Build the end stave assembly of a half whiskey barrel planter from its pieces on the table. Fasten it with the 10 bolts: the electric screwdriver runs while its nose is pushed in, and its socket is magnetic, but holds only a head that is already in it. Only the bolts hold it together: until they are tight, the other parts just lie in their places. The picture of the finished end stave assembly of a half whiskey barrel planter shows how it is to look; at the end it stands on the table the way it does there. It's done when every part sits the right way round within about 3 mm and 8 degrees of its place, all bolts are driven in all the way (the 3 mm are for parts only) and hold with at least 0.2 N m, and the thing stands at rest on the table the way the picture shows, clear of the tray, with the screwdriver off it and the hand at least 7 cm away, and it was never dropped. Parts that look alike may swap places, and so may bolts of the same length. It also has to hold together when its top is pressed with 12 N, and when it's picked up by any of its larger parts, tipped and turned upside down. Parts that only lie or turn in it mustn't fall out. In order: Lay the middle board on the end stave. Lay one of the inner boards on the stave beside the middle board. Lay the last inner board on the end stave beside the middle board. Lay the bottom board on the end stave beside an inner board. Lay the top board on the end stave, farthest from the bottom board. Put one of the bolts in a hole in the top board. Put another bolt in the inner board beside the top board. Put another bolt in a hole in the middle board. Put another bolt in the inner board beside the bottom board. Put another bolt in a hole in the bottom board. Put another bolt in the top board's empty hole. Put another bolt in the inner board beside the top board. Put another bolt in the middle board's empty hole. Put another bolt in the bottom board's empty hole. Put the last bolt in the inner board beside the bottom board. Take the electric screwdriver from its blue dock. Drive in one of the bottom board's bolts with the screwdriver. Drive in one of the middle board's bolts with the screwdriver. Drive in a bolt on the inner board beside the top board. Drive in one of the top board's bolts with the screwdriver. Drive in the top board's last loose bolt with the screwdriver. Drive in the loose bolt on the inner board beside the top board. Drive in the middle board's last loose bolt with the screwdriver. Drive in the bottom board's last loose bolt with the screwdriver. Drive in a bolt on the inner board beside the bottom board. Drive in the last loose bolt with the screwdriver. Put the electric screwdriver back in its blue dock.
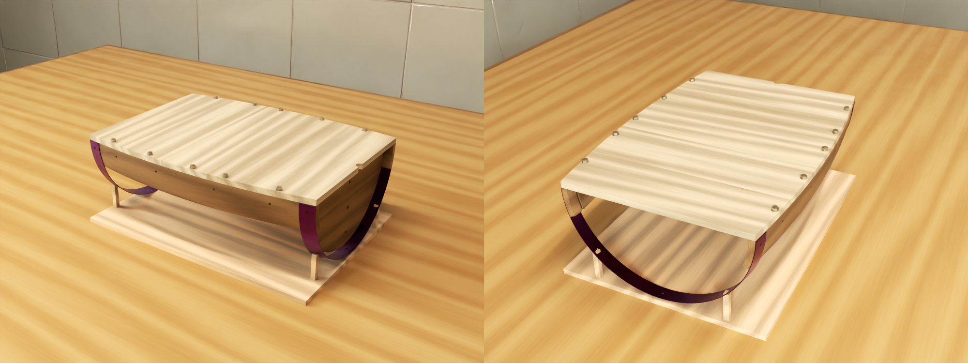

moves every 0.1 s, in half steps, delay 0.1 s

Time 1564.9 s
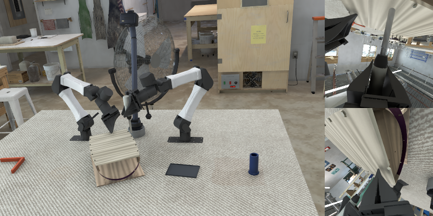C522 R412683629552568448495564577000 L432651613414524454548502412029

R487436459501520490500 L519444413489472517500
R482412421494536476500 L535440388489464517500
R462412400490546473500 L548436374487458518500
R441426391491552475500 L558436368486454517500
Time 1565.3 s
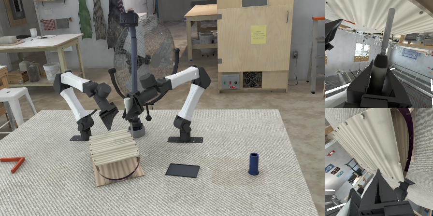C522 R409673621548564440510564576000 L437651599423525441561502421029

R425434391493554479500 L566438369486454517500
R414436396491552480500 L574438376485456515500
R405434399490552481500 L585436379484456513500
R398436408488550482500 L593436386483456514500
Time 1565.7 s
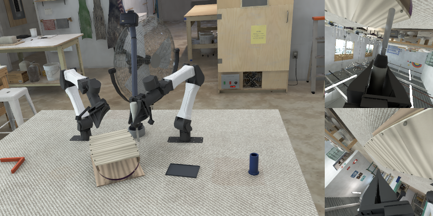C522 R396662602534556424540564565000 L449650578442524423580501440029

R392436413489550483500 L599438389482456512500
R388440424489548483500 L604442398482456512500
R389442433488544486500 L610444404482456510500
R398450446487540489500 L618444411482456510500
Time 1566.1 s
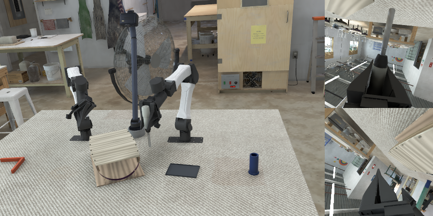C522 R378652588515548414563563546000 L467649561463524410593501462029

R413460456488532491500 L624446419480458509500
R432470466491524491500 L630444425479458507500
R448480476494518494500 L633440430478458505500
R467486486 L637436437480458504500
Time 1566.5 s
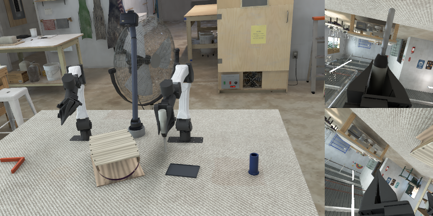C522 R364646581501543410573562530000 L488650549486524404599501486029

L640438447480460504500
R494494494497502499500 L643440457479460502500
R498496496 L645442465478460501500
L644446472479462500500
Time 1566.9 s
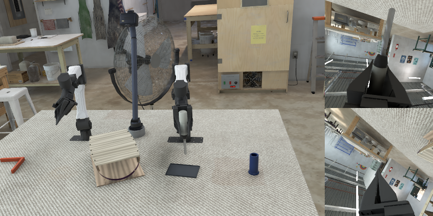C522 R361645580499542409574561527000 L512649542509523403600500510029

L647448477479462500500
L650448487478460498500
L648450497478462498500
L646448510479462495500
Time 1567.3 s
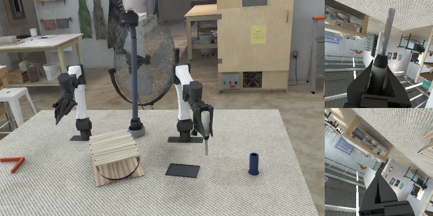C522 R361645580499542409574561527000 L536650540530523408595500531029

L644448518479462495500
L643444525480462493500
L641444530480464493500
L640444536480464493500
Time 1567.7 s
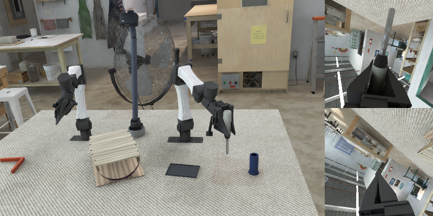C522 R361645580499542409574561527000 L560652544549523416586500551029

L636444542481464490500
L622446541481468490500
L604446537481474490500
L576458527483482489500
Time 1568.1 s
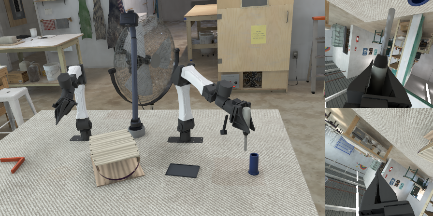C522 R361645580499542409574561527000 L581653552565523427575500566029

L550470516485488490500
L531476506
L517478498485496490500
L510472493
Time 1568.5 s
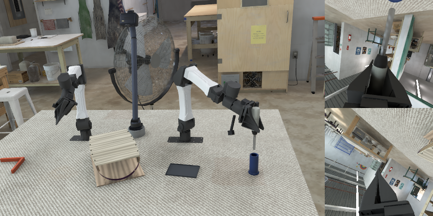C522 R361645580499542409574561527000 L589656556569523432570500571029

hold
hold
hold
hold
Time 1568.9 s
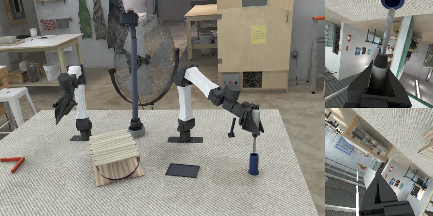C522 R361645580499542409574561527000 L589658556569524432570500571029

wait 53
L505458488484500488500
L501470486
L501488486484500488500
L502506487484502488500
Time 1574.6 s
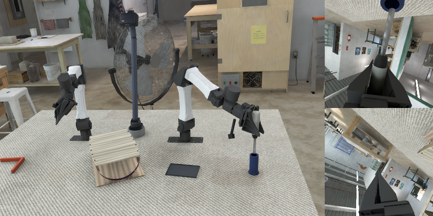C522 R361645580499542409574561527000 L588661556569524432570500571029

L505518488
L508524489
L509520488
L509512488
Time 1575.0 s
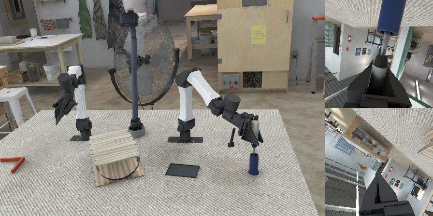C522 R361645580499542409574561527000 L588674556569524431570500571029

L509500488
L509488488
L512480489
L512474489
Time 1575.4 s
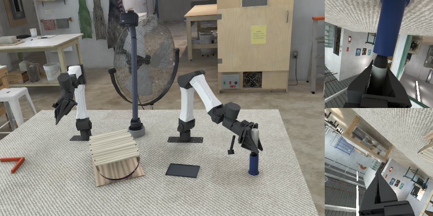C522 R361645580499542409574561527000 L588681556569523431571500571029

L507488492491500491500
L502510499499500498500
L501516502503500501500
L500516500
L501516502
hold
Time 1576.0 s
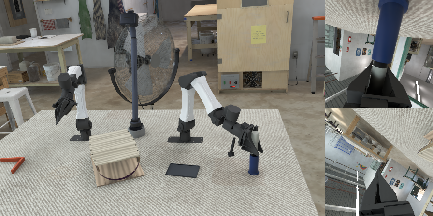C522 R361645580499542409574561527000 L588683556569523431571500571029

L501516502504500503500
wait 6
L500516500504500503533
L500512500
L500508500503500501500
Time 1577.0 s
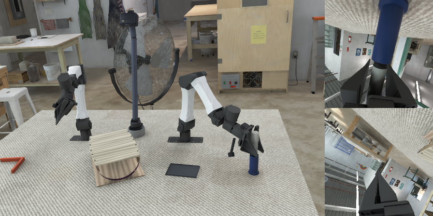C522 R361645580499542409574561527000 L588684556569524431571500571062

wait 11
L499506503
L488516511504500503500
L475520521507500505500
L469504531504500503500
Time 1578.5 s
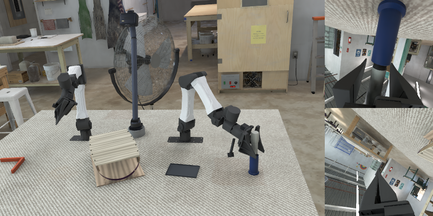C522 R361645580499542409574561527000 L587686557568526432571500571062

L465480532496500497500
L463472536
L460480540
L467488536
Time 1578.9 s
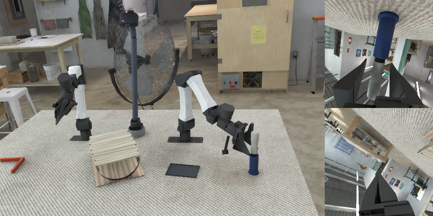C522 R361645580499542409574561527000 L581683563568524431571500571062

L475494529
L484498518
hold
hold
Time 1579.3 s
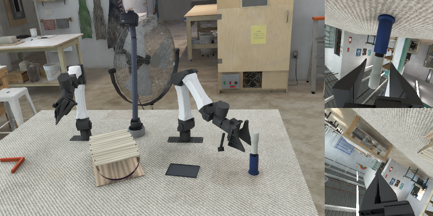C522 R361645580499542409574561527000 L578682567569524431571500571062

hold
hold
hold
hold
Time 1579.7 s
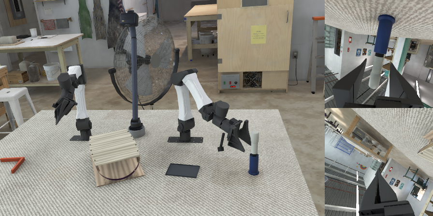C522 R361645580499542409574561527000 L578682567569524431571500571062

hold
hold
hold
hold
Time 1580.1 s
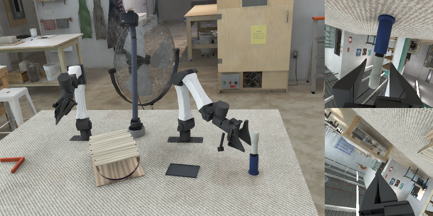C522 R361645580499542409574561527000 L578682567569524431571500571062

done
